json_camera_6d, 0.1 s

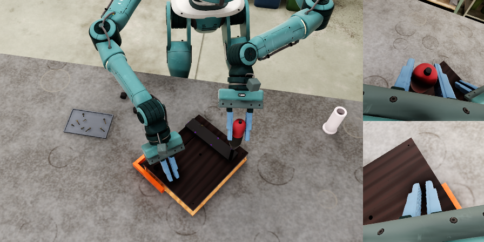R -26 160 1090, 28 88 39, -89 39 -24, 10. L 148 39 960, -3 100 8, -100 -4 2, 34. Base. Camera 1830, 0 -54 -84
{"right": {"position": [-0.026, 0.160, 1.090], "rotation": [0.363, 0.276, -0.890, -0.890, 0.387, -0.243], "gripper": 0.010}, "left": {"position": [0.148, 0.039, 0.960], "rotation": [-0.021, 0.082, -0.996, -0.999, -0.035, 0.018], "gripper": 0.034}, "base": [0.000, 0.000, 0.000]}

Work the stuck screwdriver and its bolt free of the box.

{"right": {"position": [-0.032, 0.176, 1.115], "rotation": [0.376, 0.314, -0.872, -0.892, 0.378, -0.249], "gripper": 0.011}, "left": {"position": [0.165, 0.042, 0.962], "rotation": [-0.004, 0.092, -0.996, -1.000, -0.024, 0.002], "gripper": 0.010}, "base": [0.000, 0.000, 0.000]}
